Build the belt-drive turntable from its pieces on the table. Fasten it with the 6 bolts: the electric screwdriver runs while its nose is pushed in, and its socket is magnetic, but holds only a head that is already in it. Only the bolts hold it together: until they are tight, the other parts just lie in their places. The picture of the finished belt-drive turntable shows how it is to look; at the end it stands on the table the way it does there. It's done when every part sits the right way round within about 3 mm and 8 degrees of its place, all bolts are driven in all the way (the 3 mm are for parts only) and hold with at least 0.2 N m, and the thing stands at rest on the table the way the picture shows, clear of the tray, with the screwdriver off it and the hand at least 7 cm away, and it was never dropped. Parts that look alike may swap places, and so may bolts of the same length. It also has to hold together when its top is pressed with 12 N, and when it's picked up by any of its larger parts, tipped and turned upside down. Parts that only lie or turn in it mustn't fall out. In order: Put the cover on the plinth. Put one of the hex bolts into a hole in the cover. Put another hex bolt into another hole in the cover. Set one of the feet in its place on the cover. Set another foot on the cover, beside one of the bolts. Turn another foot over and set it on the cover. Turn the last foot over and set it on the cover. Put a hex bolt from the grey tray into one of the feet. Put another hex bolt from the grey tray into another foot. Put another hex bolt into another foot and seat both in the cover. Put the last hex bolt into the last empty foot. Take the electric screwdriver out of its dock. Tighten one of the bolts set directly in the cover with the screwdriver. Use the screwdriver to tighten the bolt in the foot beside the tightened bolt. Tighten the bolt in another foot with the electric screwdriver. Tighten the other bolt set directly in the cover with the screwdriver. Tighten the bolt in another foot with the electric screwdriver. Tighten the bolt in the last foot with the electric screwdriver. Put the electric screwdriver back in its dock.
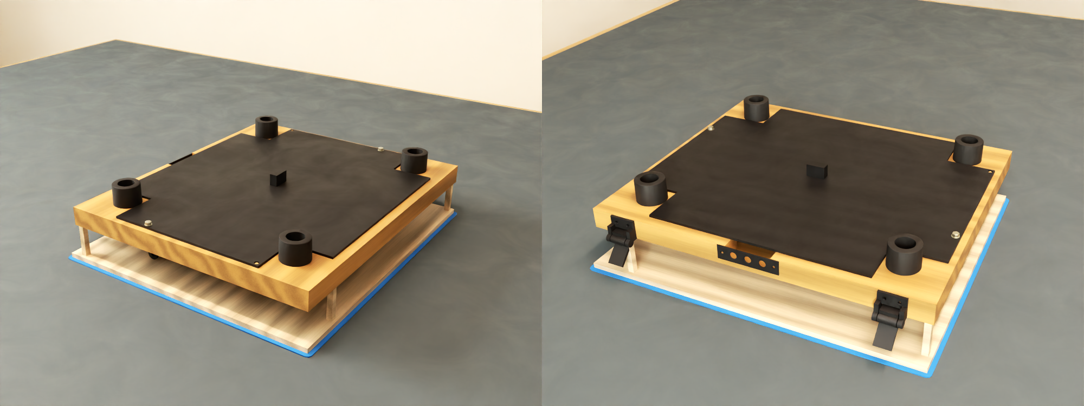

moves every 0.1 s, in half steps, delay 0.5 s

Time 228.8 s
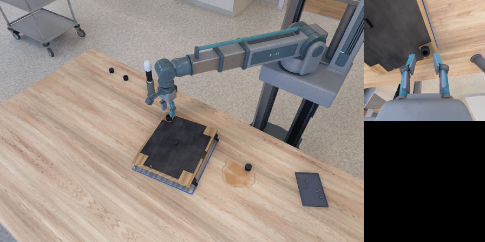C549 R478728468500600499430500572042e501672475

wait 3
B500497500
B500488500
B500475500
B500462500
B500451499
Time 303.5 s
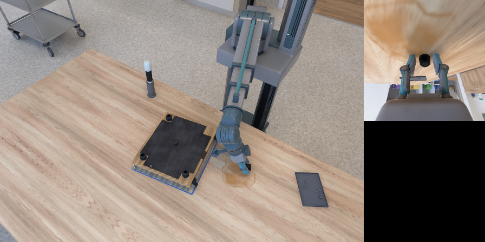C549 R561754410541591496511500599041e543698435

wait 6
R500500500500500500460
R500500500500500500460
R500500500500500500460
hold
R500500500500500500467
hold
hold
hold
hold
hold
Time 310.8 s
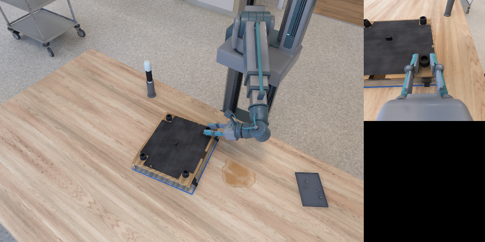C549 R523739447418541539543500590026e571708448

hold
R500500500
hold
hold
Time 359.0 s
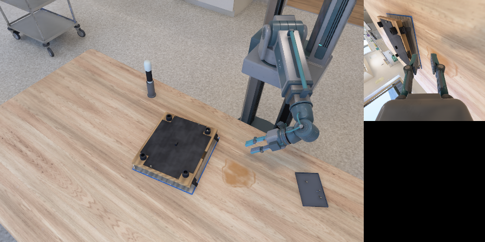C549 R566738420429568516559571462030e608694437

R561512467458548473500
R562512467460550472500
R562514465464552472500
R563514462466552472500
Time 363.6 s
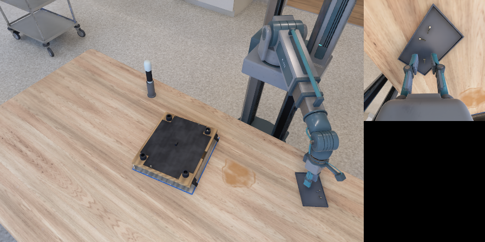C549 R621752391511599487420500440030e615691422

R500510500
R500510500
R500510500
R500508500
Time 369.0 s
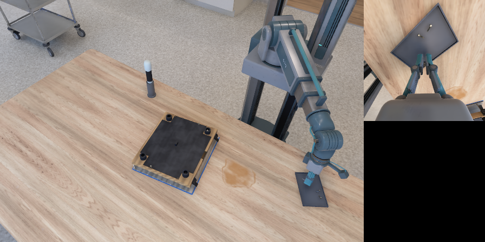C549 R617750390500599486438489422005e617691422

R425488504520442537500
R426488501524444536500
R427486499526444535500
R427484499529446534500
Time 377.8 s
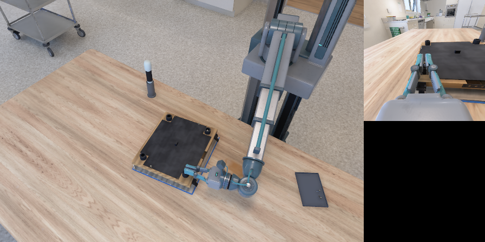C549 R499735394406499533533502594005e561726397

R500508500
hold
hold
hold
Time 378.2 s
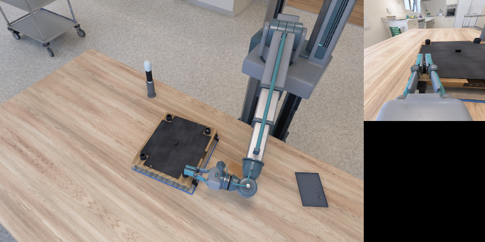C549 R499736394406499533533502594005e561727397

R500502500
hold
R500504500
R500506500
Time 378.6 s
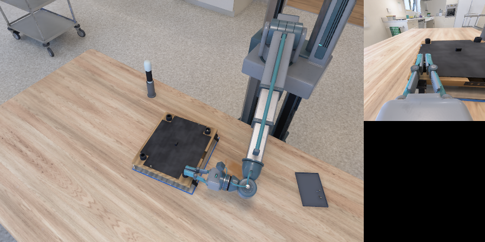C549 R499738394406499533533502594005e561728396

R500500500
hold
hold
hold
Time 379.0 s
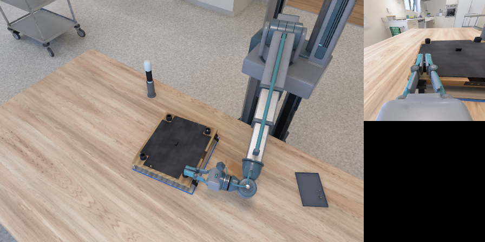C549 R499738394406499533533502594005e561728396

hold
hold
hold
hold
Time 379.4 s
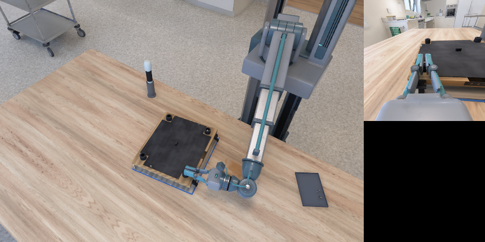C549 R499738394406499533533502594005e561728397

hold
hold
hold
hold
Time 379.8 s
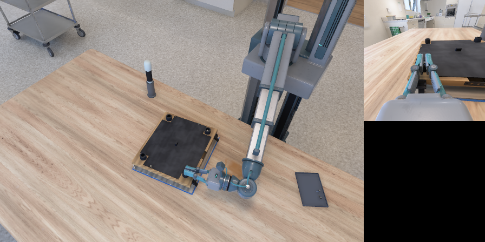C549 R499738394406499533533502594005e561728397

hold
R500500500498500501500
hold
R500500500498500501500
hold
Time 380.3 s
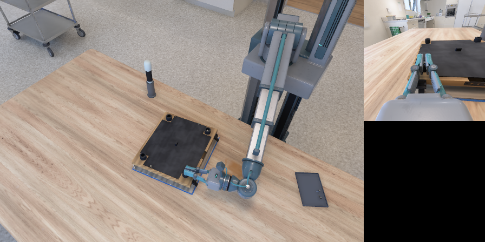C549 R499738394406499533533502594005e561728397

hold
hold
hold
hold
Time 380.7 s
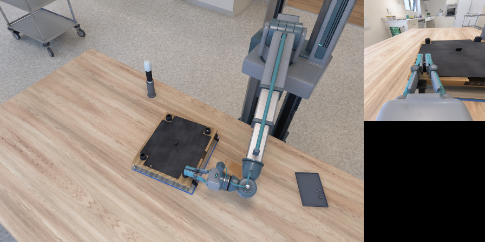C549 R499738394406499533533503594005e561728397

hold
hold
hold
hold
hold
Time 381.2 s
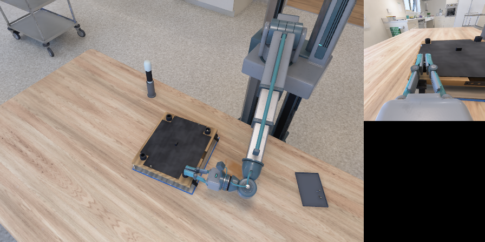C549 R499738394406499533533503594005e561728397

hold
R499498498503500497500
R497498499504500494500
hold
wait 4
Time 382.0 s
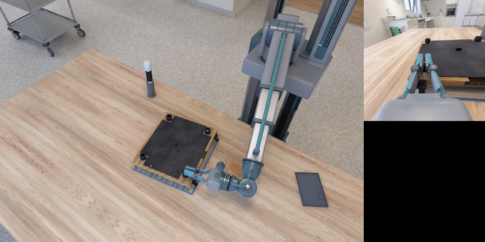C549 R499738394406499533533503594005e561728396

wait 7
R500500500501500497500
R500500500501500496500
hold
hold
R500500500499500498500
hold
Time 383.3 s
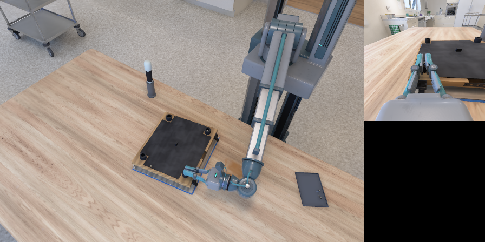C549 R499737394406501533533501594005e561727396

hold
hold
hold
hold
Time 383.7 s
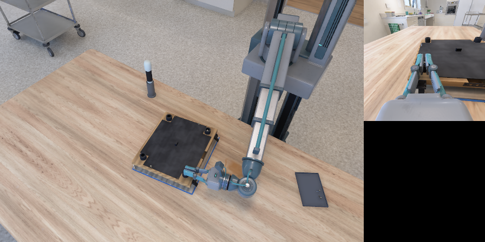C549 R499737394406503533533500594005e561726396

hold
hold
hold
R500500500500500500505
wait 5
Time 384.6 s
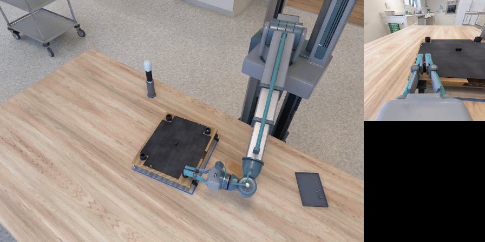C549 R499737394406503533533500594005e561726396

hold
hold
hold
hold
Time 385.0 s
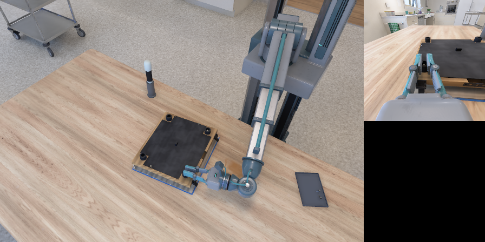C549 R499737394406503533533500594011e561726396

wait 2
R500500500500500500519
R500496500
R500488500
R500482500
R502480499
R502486499
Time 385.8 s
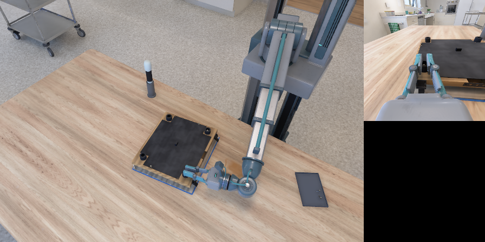C549 R499737394406503533533500594011e561726396

R500492500
hold
hold
hold
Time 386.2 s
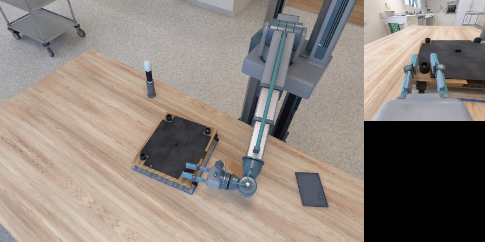C549 R499736394406503533533500594030e561724397

hold
hold
hold
hold
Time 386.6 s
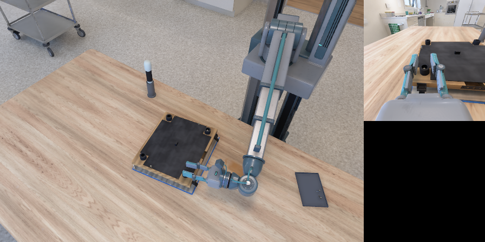C549 R499734394406503533533500594030e561723397

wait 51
R501490502491502499500
R503478503480504497500
R516478503462506495500
R533486499448508491500
R564500494441506489500
R592506490438504486500
R609512488437506485500
R611514490436508483500
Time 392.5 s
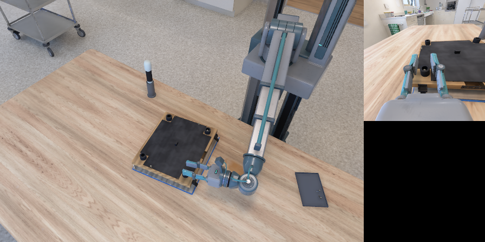C549 R499732394406507534534506594030e561720397

R607514489436514481500
R602514489437516478500
R602514489439520478500
R605516490440522475500
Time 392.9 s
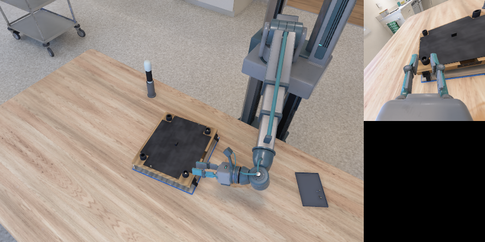C549 R511732393408525531539536585030e568711397

R605518492442526474500
R601518491443530472500
R601518491447532470500
R602516489449534470500
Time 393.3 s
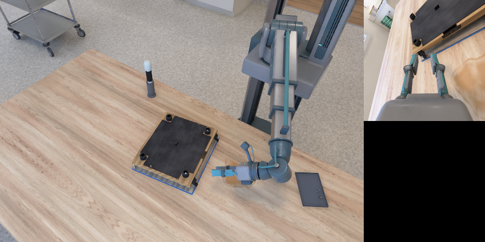C549 R530734390414546525550560563030e582703400

R607514489452538468500
R609516488454540466500
R609516490457544464500
R609516490461546463500
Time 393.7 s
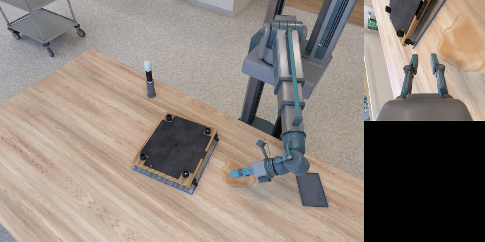C549 R548737388426565518567567531030e592696404

R610516492467548461500
R608516493471550462500
R610514492475550460500
R614514491479552461500
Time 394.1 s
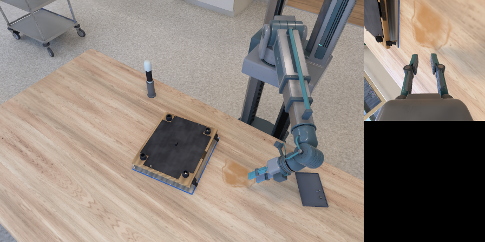C549 R567740386443582511582557495030e599690406

R614516491485554459500
R616518490489556459500
R616518492496556459500
R618518496500554460500
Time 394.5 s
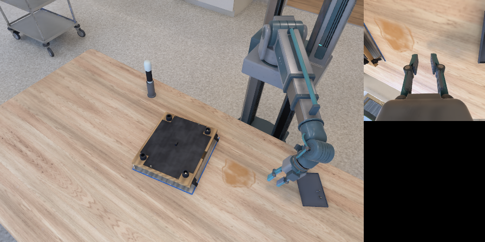C549 R586742385465594507585534461030e605686408

R620520497505552460500
R618522496510550462500
R594522496512548468500
R564522496513544472500
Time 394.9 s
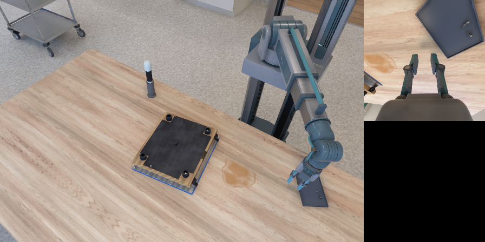C549 R605745383490599505573511432030e610686408

R535518498513536478500
R515512499509528484500
R504508499505516492500
R500504500
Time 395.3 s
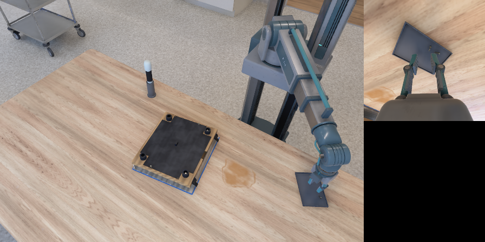C549 R626748383514599507549499413030e616688406

R500502500501502497500
hold
hold
hold
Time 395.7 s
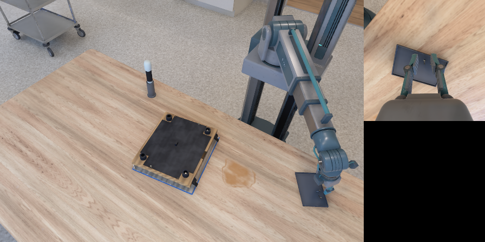C549 R632751382528596509529501404030e616692403

hold
hold
hold
hold
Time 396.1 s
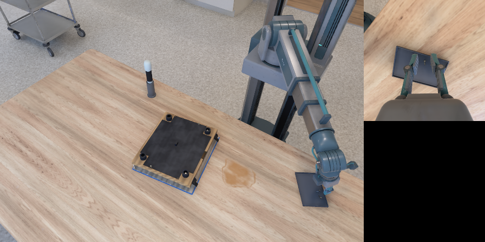C549 R632751382529595510528501404030e615693403

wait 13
R500502500500496500480
R498506501500492500500
R498508501500490500500
R498510501
R498510501
R498510501
R500510500
R502510499
R502508499
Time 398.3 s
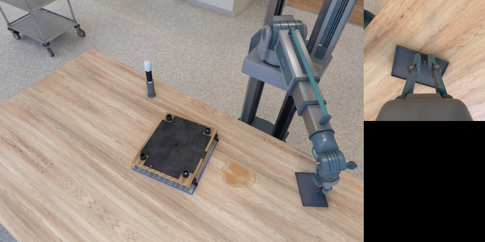C549 R632752383529595511531501405010e615694403

R499508498
R499506498
R500500500
hold
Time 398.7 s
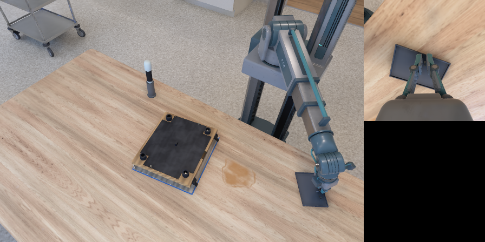C549 R632754383529595511532501405010e615695403

hold
hold
R500500500
hold
